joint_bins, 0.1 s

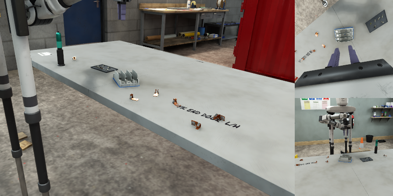R joints 72 109 -70 116 -64 98 -112, 629 -59 1094, 0 -1 -100, 31 95 -1, 29. Torso joints 642. Base. Camera -194 -1081 1210, 65 65 -38, 72 -70 4

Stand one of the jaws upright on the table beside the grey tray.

119 130 123 132 128 120 151 67 128 128 128 128
